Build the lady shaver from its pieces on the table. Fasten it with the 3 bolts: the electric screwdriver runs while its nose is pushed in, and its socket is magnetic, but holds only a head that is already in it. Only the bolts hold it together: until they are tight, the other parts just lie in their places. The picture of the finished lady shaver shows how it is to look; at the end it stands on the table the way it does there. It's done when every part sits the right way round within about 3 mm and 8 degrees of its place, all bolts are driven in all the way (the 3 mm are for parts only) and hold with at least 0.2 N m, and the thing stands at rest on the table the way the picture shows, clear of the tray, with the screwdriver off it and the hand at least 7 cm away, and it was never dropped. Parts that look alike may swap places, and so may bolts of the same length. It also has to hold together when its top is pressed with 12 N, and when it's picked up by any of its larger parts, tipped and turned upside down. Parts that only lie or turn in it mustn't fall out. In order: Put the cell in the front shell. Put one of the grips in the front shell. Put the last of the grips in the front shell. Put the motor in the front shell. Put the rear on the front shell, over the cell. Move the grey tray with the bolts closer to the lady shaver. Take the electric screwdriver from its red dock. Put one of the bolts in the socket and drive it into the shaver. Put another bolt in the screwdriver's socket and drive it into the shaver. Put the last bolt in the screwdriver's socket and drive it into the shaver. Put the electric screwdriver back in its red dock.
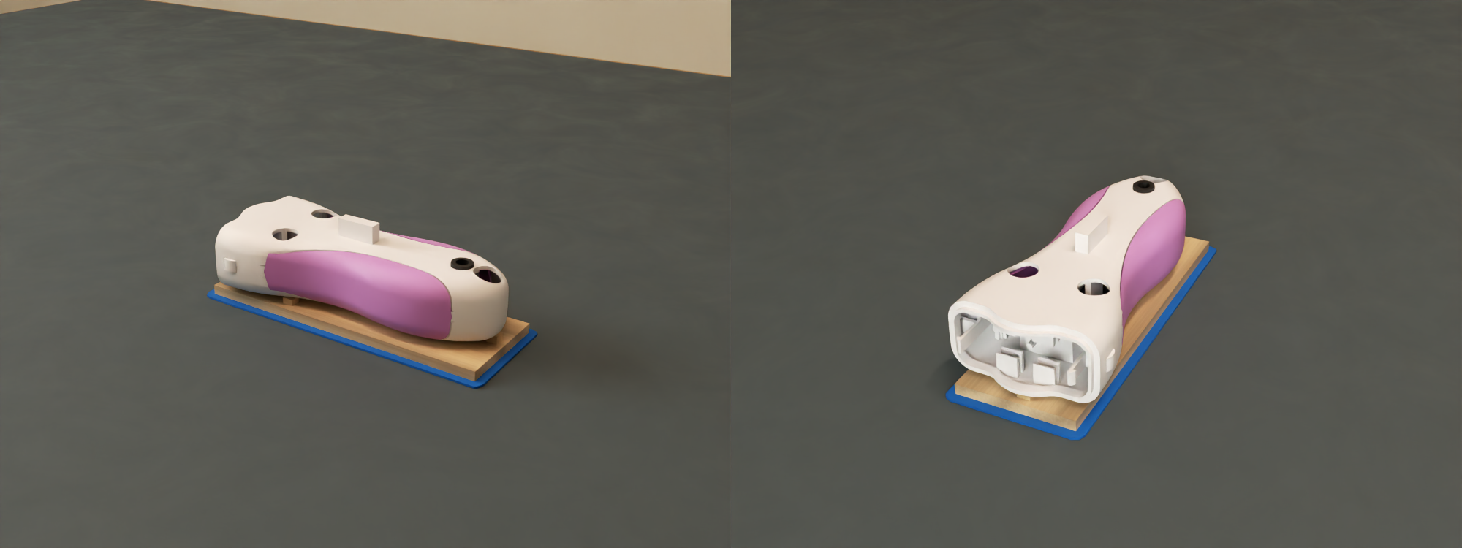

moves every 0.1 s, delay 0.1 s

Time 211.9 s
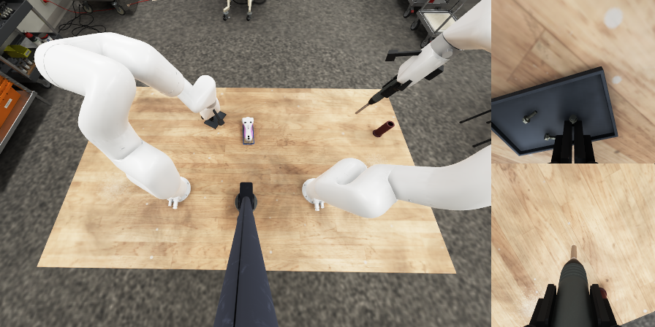C568 R631621375479598504549507587032e611561270 L451689394486598516425500434002e430558318

R446501504502499507500
R446500504501499506500
R448500503501500506500
R448500502502500506500
R449500502502500506500e507505495
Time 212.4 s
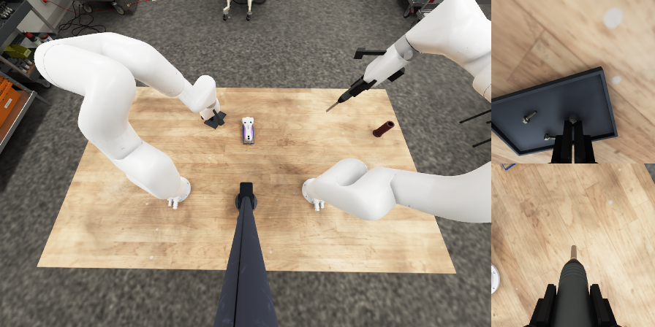C568 R602622377468595506547510588032e612563266 L451689394486598516425500434002e430558318

R449500502502499506500
R450501501501499506500
R449500502501500505500
R449501503502500505500
R447501503502499505500
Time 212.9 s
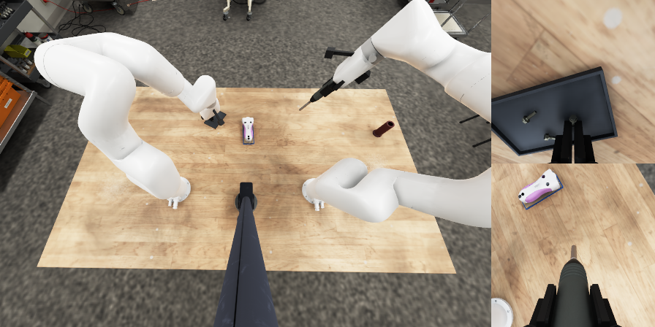C568 R574623378459591508545513588032e614563268 L451689394486598516425500434002e430558318

R449502503501500505500
R450502504502500505500
R449502504502500505500
R447502504501499504500e495493520
R448501506501500504500
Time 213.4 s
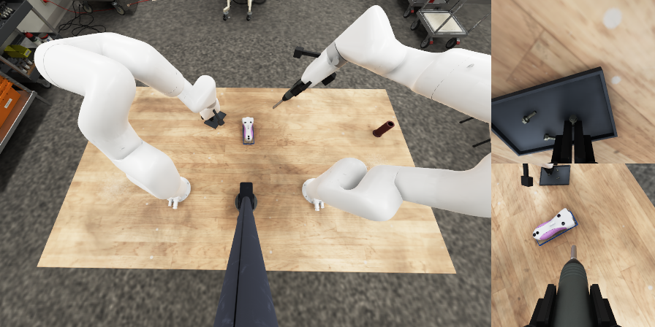C568 R545624380452587509543515589032e611560276 L451689394486598516425500434002e430558318

R446500507502500504500
R447501506502500503500
R449499506502500503500
R450498505501500503500
R455497505
